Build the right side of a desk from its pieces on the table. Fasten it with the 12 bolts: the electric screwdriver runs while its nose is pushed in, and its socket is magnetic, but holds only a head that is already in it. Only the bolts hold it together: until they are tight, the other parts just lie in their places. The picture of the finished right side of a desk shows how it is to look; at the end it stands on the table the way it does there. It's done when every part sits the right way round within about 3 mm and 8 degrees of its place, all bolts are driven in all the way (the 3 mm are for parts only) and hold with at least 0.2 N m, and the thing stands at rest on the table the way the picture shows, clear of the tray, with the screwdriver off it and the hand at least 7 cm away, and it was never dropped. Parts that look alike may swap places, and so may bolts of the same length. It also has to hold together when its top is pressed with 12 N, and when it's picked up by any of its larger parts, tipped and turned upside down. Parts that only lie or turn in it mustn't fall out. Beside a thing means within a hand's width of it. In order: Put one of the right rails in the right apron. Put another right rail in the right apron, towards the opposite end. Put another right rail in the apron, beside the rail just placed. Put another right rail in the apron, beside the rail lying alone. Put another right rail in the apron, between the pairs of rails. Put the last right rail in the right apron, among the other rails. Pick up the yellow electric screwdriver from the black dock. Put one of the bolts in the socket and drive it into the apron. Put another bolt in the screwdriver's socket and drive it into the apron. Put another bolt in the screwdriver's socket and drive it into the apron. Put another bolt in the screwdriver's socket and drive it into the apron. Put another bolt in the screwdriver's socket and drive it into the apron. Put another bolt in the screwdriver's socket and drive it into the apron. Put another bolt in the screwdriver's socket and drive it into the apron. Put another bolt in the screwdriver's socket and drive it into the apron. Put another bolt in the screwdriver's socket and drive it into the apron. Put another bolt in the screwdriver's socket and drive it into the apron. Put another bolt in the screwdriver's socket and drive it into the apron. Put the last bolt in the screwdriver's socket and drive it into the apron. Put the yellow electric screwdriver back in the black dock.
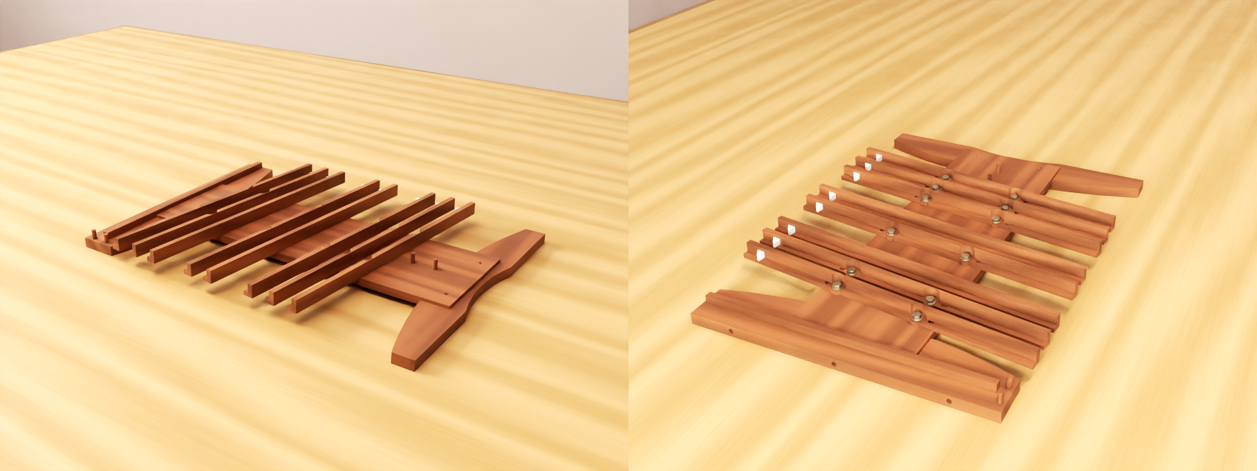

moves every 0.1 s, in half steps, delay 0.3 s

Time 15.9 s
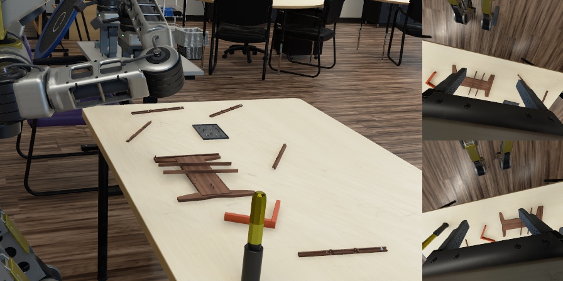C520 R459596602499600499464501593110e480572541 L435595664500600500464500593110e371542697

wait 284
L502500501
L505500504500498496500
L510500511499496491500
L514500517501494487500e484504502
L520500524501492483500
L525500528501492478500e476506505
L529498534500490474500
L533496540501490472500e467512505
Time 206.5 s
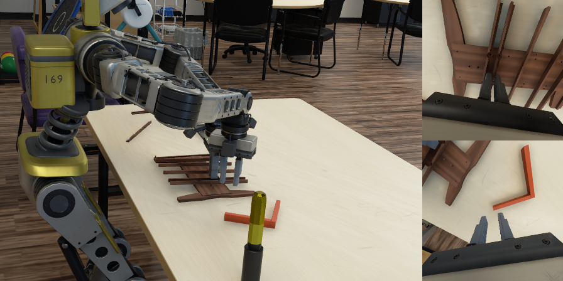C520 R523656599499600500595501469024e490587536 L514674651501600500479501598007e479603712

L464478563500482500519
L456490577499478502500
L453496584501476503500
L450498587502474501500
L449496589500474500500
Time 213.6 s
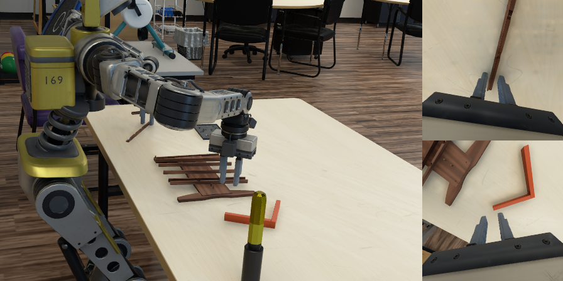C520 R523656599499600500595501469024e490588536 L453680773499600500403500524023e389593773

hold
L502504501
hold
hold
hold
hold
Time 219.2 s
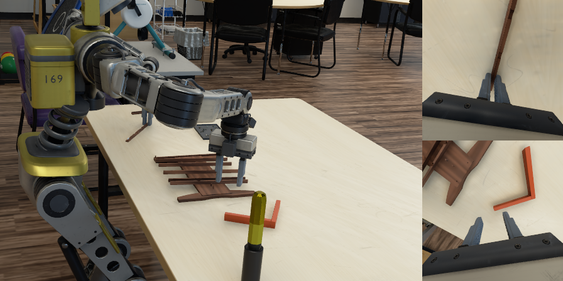C520 R523656600499600501596502471044e490587536 L453680773499600500403500524009e390592773

R472492595521452492500 L510452467487472505500
R472490601522450490500e541492537 L516462442479454508500
R471490603523450488500 L521474420473438512500
R471488603522450483500 L524480408469430517500
R468488604521450481500e544496554 L528480403468428523500
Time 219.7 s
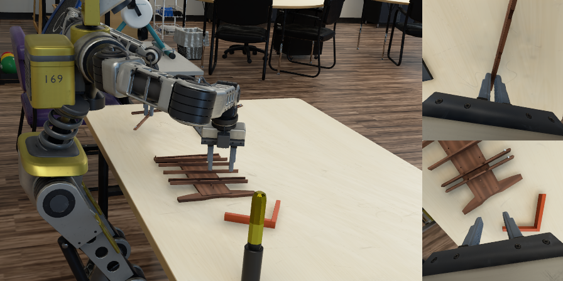C520 R517654621501599516600498506044e497587542 L455669768498600493400499509009e388590773

R469488607522450479500 L528478403468426528500
R472494606520452478500 L528478405469426532500
R472496606521452476500e545506574 L526478404468430539500e544502504
R474496606522454475500 L528478403468432543500
R471494607521454472500 L529478408472436545500
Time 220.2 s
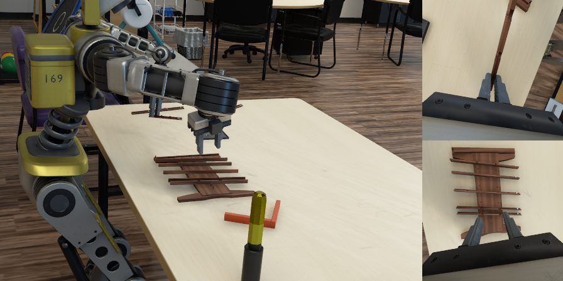C520 R509651649504593537585477548044e510586556 L462663743494592462418474449009e396592775

R469492607520456469500e530512587 L523480412474442545500e543508501
R470488605519458467500 L520482428479454539500
R475488605519460467500 L516486448486468529500
R477490599518464468500 L509492469490482518500
R480498587514468471500 L503500488
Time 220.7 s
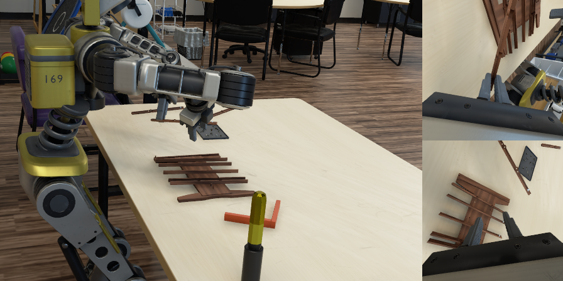C520 R500650677507583555549449571044e520588578 L469657718490575435475435428009e409593775

R485506570511478479500e502514562 L501502498
R492516553508488486500
R500516535505494493500
R503512519
R503508508
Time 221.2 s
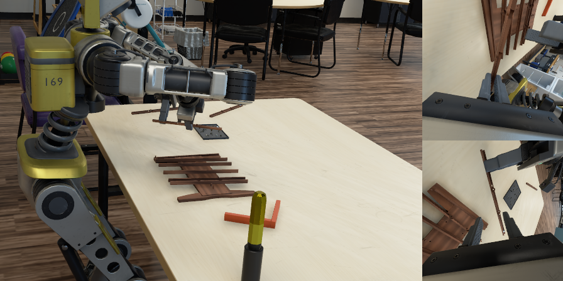C520 R495650700509573568513431572044e523592599 L471656712490570430490429430009e413595775

R501504503
hold
hold
hold
hold
hold
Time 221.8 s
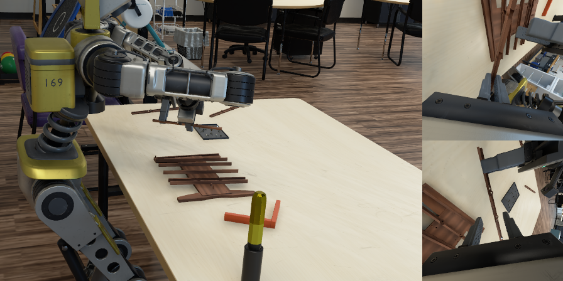C520 R495652704509572569511430571044e522595604 L471656713490570430490429430009e412595775

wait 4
R500502500500500500476
R500504504498500499500
R500508511
R501510518497502501500
R502514520496502500500
R503514519
R501514513
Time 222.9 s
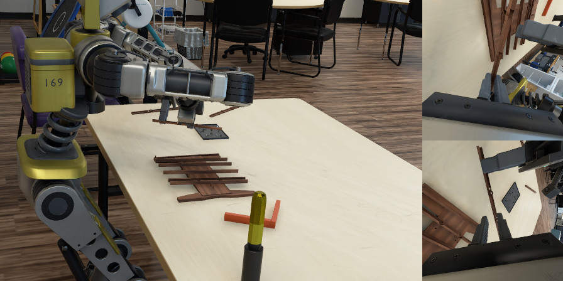C520 R495653705509572569511431571020e522595605 L471656713490570430490429430009e412595775

R501508507
R500504504
hold
R500500500
R501500498499500502480
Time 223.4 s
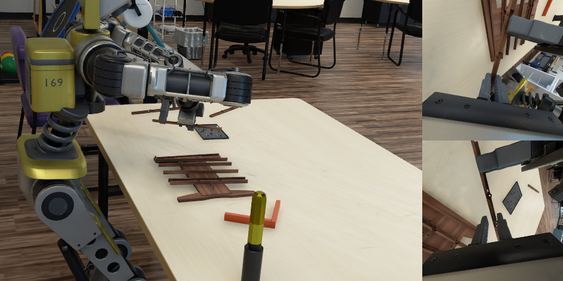C520 R495656709510573567511432573020e521597610 L471656713490570430490429430009e412595775

hold
R500500500500500500500
hold
hold
hold
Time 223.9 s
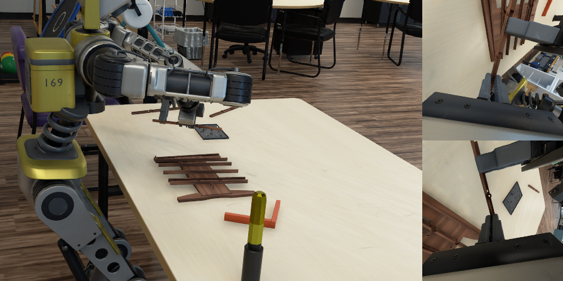C520 R495656709509574567512432573003e521597610 L471656712490570430490429430009e412595775

hold
hold
L500500500502500501500
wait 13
L500500500500500500515
hold
hold
L501500503
L501498503
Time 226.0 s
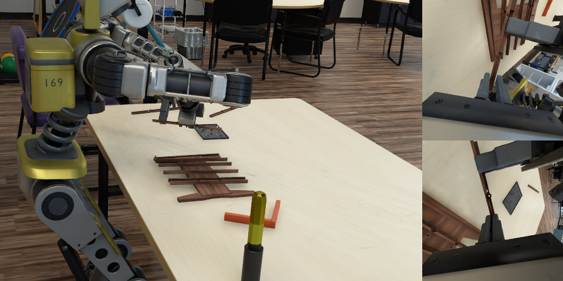C520 R495656709509573567512432573003e521597610 L471656712490571430490429430025e412595775

L502488512
L505476524
R502500496498500499500 L510468541502498501500
R501504492494498499500 L513468556507496503536
R507510475477492497500 L522478570515490506500
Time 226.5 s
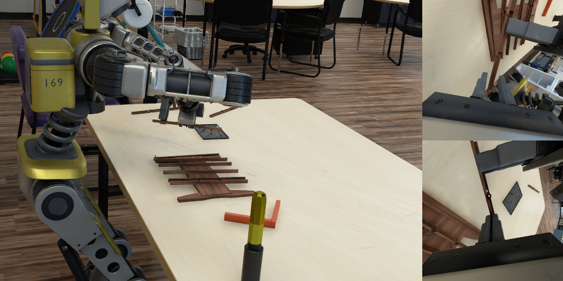C520 R495656709509574567512432573003e521597610 L471655714490571430490429430024e412595775

R515518454461484494500 L533490581521482507500
R524524430443478495500e498440510 L539504591529476508500
R525528411429472498500e496456515 L543514597534472508500e516486498
R523530412430468500500 L548520601536468507500
R517536425437470504500 L549524604535466504500
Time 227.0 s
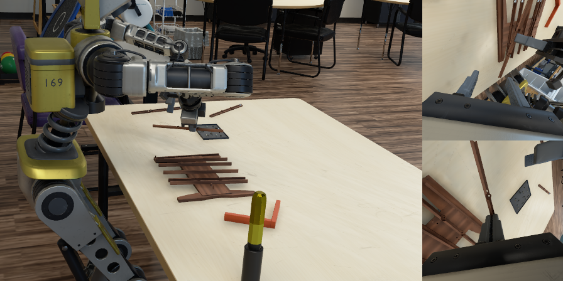C520 R497658704508583555505444583003e521589611 L476649730492577436498436423060e411592775

R512536446455480504500 L552518603536466502500
R505540467472488503500 L550518602534466502500
R504534486 L552516603533464499500
R502524496496498498500 L551516605534464497500
R500512500 L551516605535464495500e538492492
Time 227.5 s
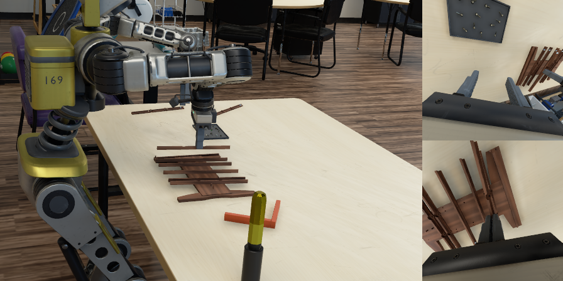C520 R502667684499600504482496598003e520584617 L489653757502593463526463411060e416589775

R500504500500500500500 L552514603534464493500
L551514605533462490500
L548516606532462487500
L547518603530464487500
L547518599528468486500
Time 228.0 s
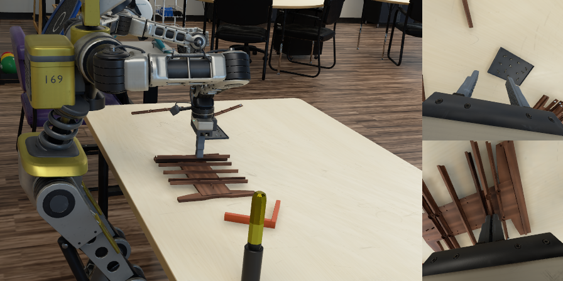C520 R503672682499600498479501598003e520586619 L502657785512599494555489417060e426588773

L540522580523474486500
L529526558518480488500
L519526537512488492500
L511520516506494496500
L505514504
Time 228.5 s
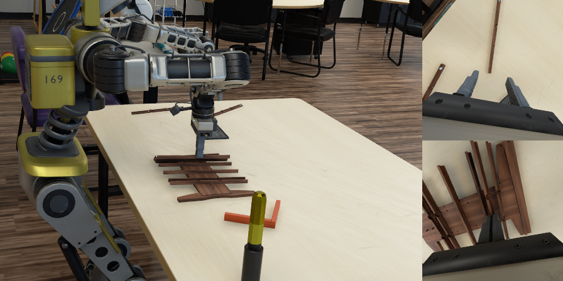C520 R503672682499600499479501598003e520586619 L514661811520595523578499437060e439592768

L502506501503500499500
hold
hold
hold
hold
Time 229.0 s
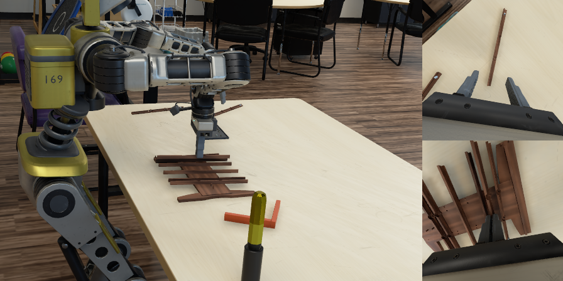C520 R503672682499600499479501598003e520586619 L516666816522593530581500442060e444596765

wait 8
R500504500
R499508502
R499512502501500498500
R499514502
R500516500
R502514501502500501500
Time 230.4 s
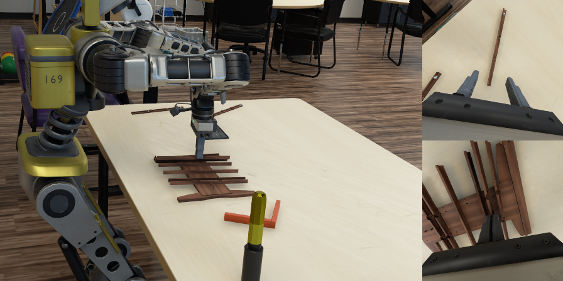C520 R503673682499600499479501598003e519587619 L516666816522593530581500442060e443596765

R501510503
R500508500
hold
R500504500
hold
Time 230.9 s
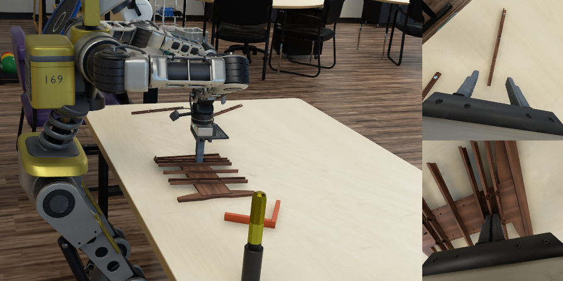C520 R503677682499600500479500598003e519589620 L516666816522593530581500442060e444596765

hold
hold
L500500500
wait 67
L500504500503500499464
L499510502506500496500
R500502500 L498522504513500490500
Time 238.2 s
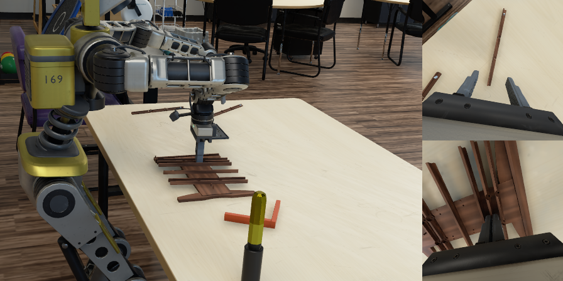C520 R503677682499600500479500598003e519589620 L516666816522593530581500442060e443596765

L498538504520498485500
R500500500500500500514 L500546500522500483500
R500500500500500500506 L503544499516500487500
L502536501510500491500
R501496498 L500526500
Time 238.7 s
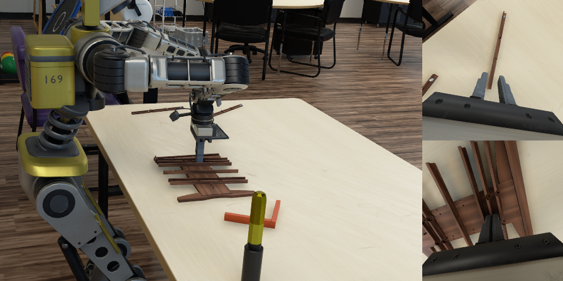C520 R503677682499600500479500598003e519589620 L516670816528588539582500442024e439597768

R501488498 L498514499
R502476501
R500466500 L500502500500500500476
R498458499
R498460499 L501502498
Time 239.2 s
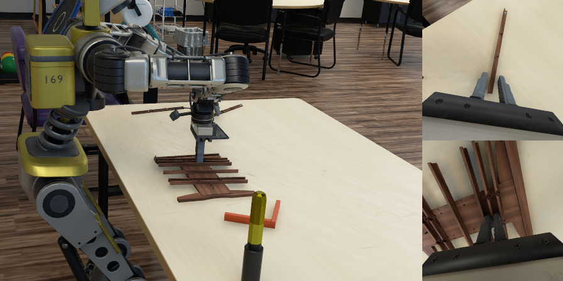C520 R503676682499600500479500598007e519589619 L516679816533582547582500442024e438600767

R499470502 L501502498
R500484500
hold
R500498500
hold
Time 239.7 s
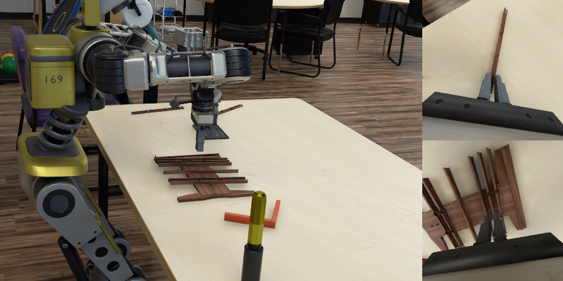C520 R503666682500600500479500598007e520583618 L516679816533582547582500442009e438601767

hold
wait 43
R502492505503502499536 L500498500
R506476511506508496500 L500492500
R511454524513516495500 L500476500
R516432544522526494500 L499458497500502500500
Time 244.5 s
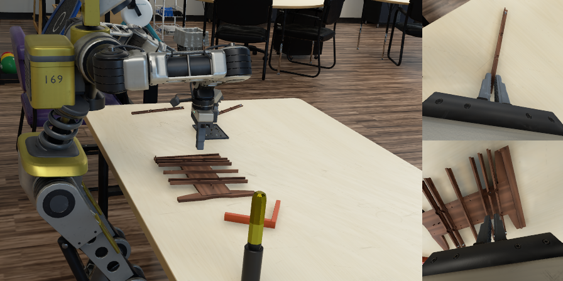C520 R503665682499600500479500598007e520583618 L516679816533582547582500442009e438600767

R522422560529536493500 L496448485493506501500
R527424568535544493500 L493444465486514503500
R528444571541546496500 L488446441477524503500
R528468571542544498500e498494506 L482450414466534503500
R524496565537536501500 L477456397459540504500
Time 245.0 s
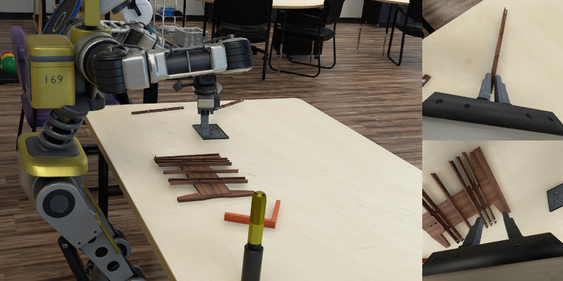C520 R506652691506599515498486599043e520576616 L516671814534583544580499440009e435596770

R519518556528526501500 L476462389458542502500
R515530541519516502500 L475470387457544499500
R512530527509508499500 L472478388458544497500
R507522514 L472482388457544494500
R504514506 L471484390456544492500
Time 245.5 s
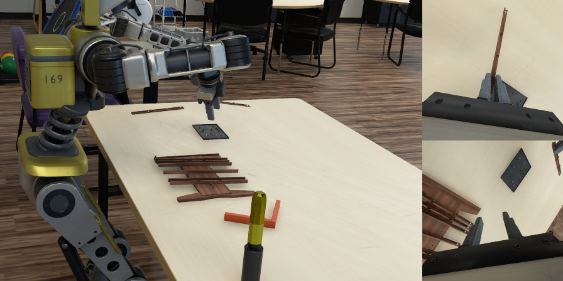C520 R513645709517589542532455583043e519577618 L511658792540591507559480422009e421590774

L471488390456544490500
L472492388455542487500e494516499
L472498388454542485500
L471504390455540483500
L472510399457536484500
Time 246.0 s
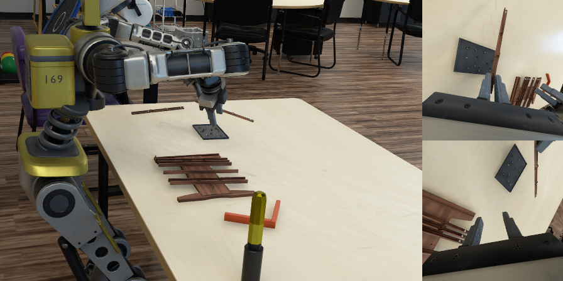C520 R515650713519587545535452580043e519581621 L504653762538582456524446419009e413593775

L475510411461530483500
L480510430470522485500
L486508452478514491500
L491504475489508495500
L497502492496504498500
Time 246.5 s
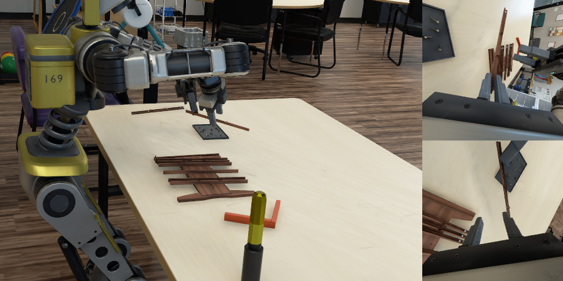C520 R515650713519587545534451580043e519581621 L497654734526551418489418444009e415601774

hold
L500500500
hold
hold
hold
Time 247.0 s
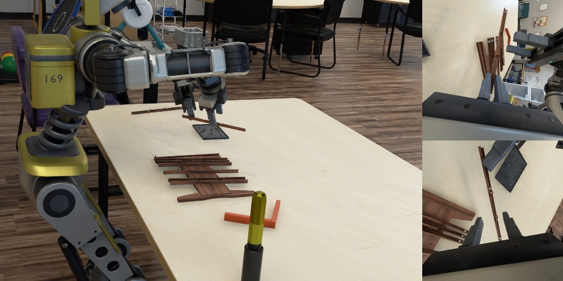C520 R515650713519587545534451580043e519581621 L495655728522541412480413454009e416604773

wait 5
R500500500502500501476
R501504503502502501500
R504510506499502502500
R504518511499502502500
R505522513499504502500
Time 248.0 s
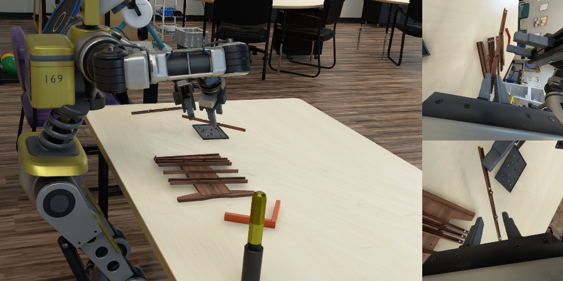C520 R515650713519587545535451580026e519581621 L494655728522542412481413454009e416604773

R504520511
R505516509499502502500
R502512505
R501506503
hold
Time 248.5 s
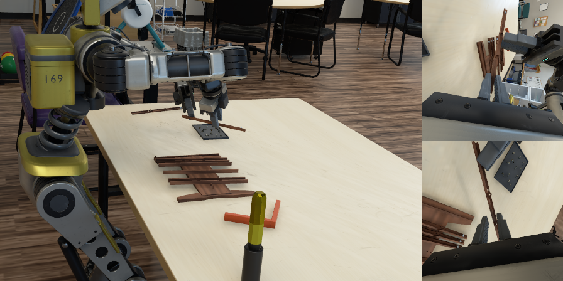C520 R516655716519588544537452579019e518584624 L494655728522542412481413454009e416604773

R500500500
R500500500500500500480
hold
hold
hold
hold
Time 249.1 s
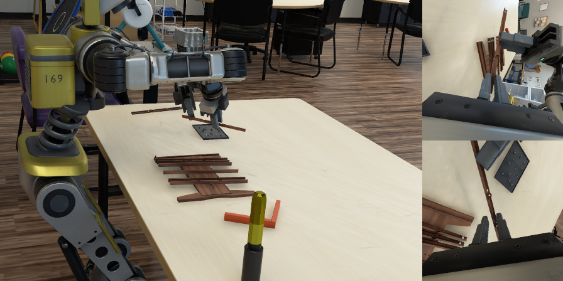C520 R516656716518588544538452579005e518585625 L494655728522542412481413454009e416604773

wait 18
L500500500500500500515
hold
hold
hold
L499500502
hold
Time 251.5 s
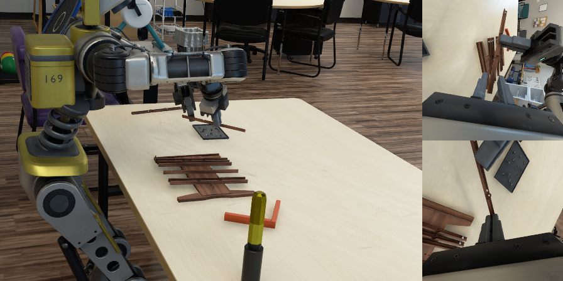C520 R516656716518588544538452579003e518585625 L495655728523541412481413455024e416604773

L497498507
L495492517
L491486531
R499500497500498500500 L487480546504500502500
R498502490496496498500 L479480563507498505536
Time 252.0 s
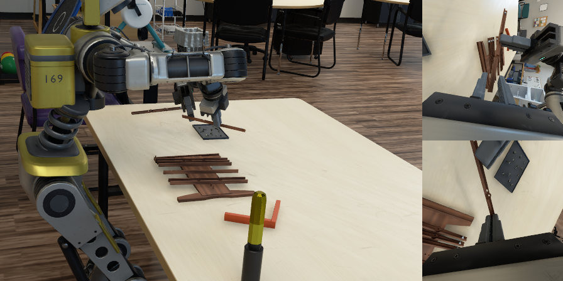C520 R516656716518588544538453579003e518585625 L494655729522541412481413454024e415604773

R497506472490490498500 L470488574514496513500
R491512450483484499500 L463498582523494518500
R486516426476474501500 L455506585529490523500
R482520410470466500500 L449512589535488526500
R480522400465462500500 L447514593536486527500
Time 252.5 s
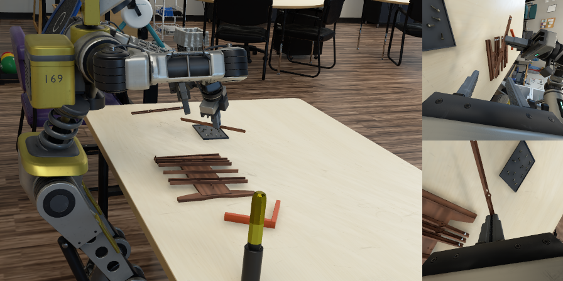C520 R516657712517590541533456584003e518585623 L488651744522550416487416447060e411600774

R481524398464462502500 L446516595538484527500
R480524395465460507500 L446516596539482525500
R480522400468462508500 L448514595540482524500
R483526412473466508500 L453512595539482521500
R488532432480474507500 L455510594539480521500
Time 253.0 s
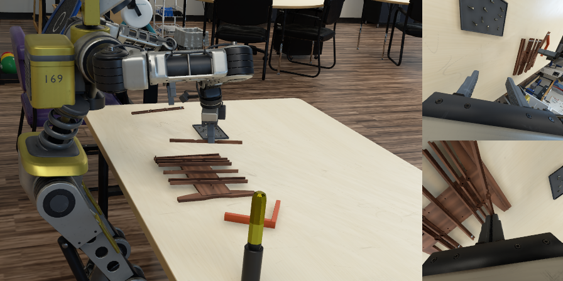C520 R511663687507598517503482598003e521581613 L474654769516578439514438423060e402594775

R492536457487484505500 L452508597540478519500
R496534479492492503500 L450508596540480517500
R499526493e499508508 L451512594539480515500
R500516500 L456516583536482513500e487492499
Re499500502 L466518564527486509500
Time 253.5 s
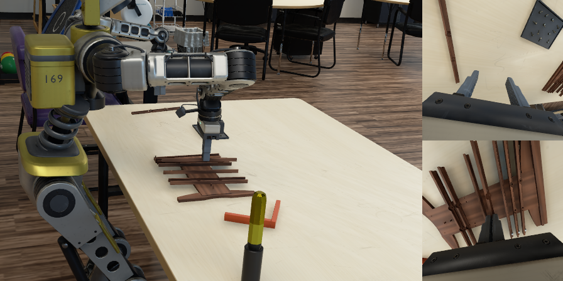C520 R508670669498600500480500598003e522583606 L461657795507596474539473412060e396591775

L480518541518490503500e498492499
Re502506496 L489520519510494502500
L497512507
hold
hold
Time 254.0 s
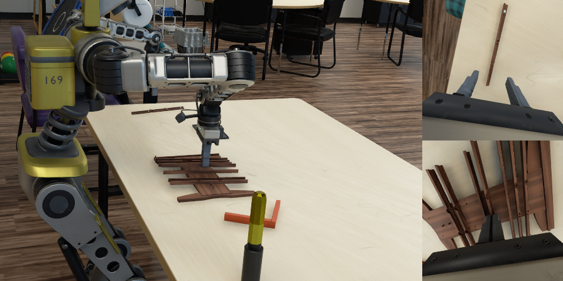C520 R508673669498600499479501598003e522584607 L452661812500600499552499415060e393591774

hold
hold
hold
hold
hold
hold
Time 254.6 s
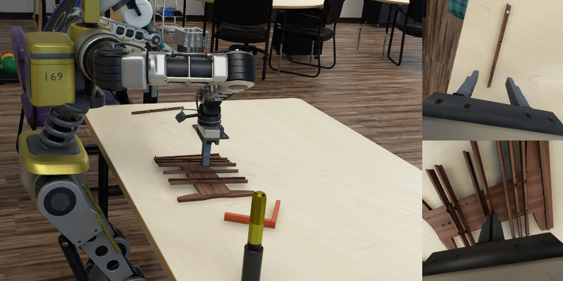C520 R508673669498600499479501598003e522584607 L452663812500600500552500415060e393589774

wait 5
R500502500
R500506500
R502510501
R502514501503500499500
R500514500
R500510500
R500508500
R500506500
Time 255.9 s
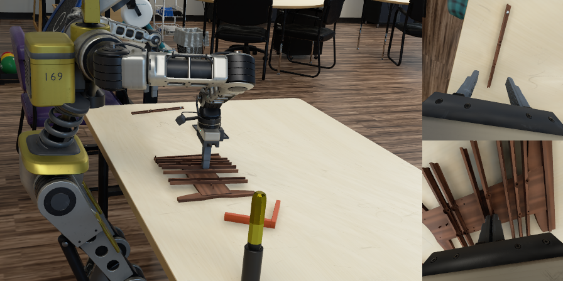C520 R508676669499600500479500598003e522585607 L452663812500600500552500415060e393589774

hold
hold
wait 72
L499504497500500500464
L493510495
L486522492
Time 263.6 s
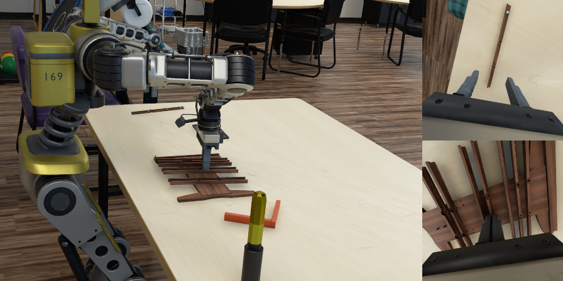C520 R508677669499600500479500598003e522586607 L451663812500600500552500415060e393589774

L478534486
R501500498500500500514 L472546479
R501500498500500500506 L468552478
R500498500 L472548479
R500496500 L480540485
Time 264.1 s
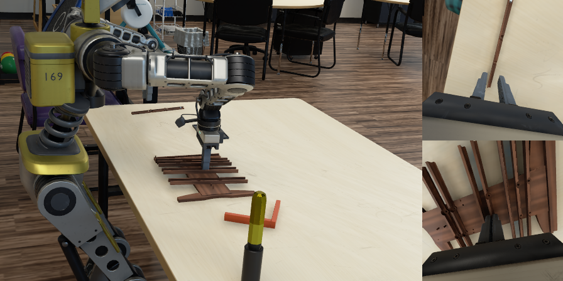C520 R508677669499600500479500598003e522586607 L448668810500600500552500415024e391590774

R500490500 L489532491
R498480499 L497522497
R499468497 L500512500
R501458498 L500506500
R500458500 L500504500501500498476
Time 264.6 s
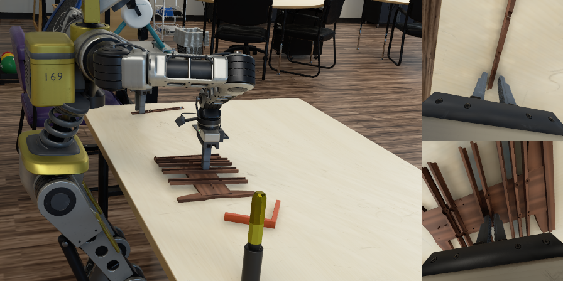C520 R508675669499600500479500598007e522586607 L443679806500600500552500415024e388590773

R500468500
R500482500 L500502500500500500500
R500492500 L500504500
hold
hold
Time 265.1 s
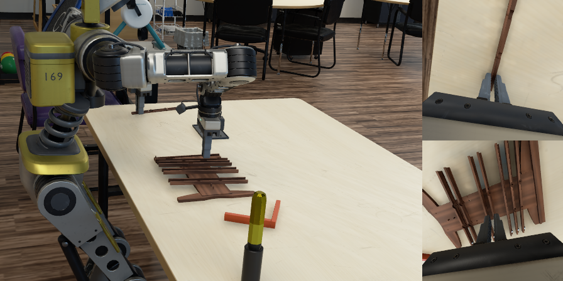C520 R508666668499600500479500598007e522580605 L443681806501600500552500415009e388591773

hold
hold
hold
hold
R500500500
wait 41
R498498504502500501536 L500502500
R494494513507504499500 L500494500
R490486528519510497500 L501482498
R483474549535516495500 L501466498
R473462567549522497500 L504456491497502501500
